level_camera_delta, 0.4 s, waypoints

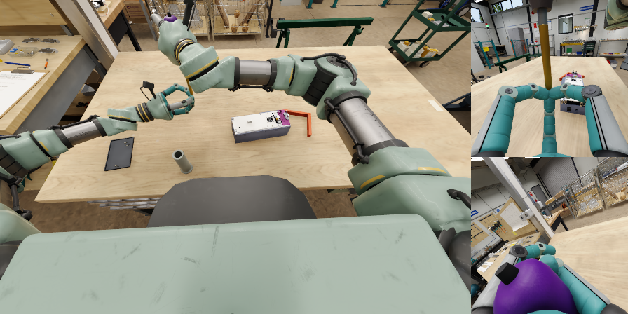R -195 202 514, -55 2 84, 39 89 24, 11, tips 0 2 136, -14 -8 57, 19 -12 85. L -146 377 452, 89 -1 45, 39 -45 -80, 0, tips 0 7 132, 6 -5 132, -7 -4 132. Base. Camera 568, 0 87 49, 100 0 0

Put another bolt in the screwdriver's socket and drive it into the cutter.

R500504500501500500489t500502499i527521464m460515436 L500499500t500496498i496504496m506504496 B500500500
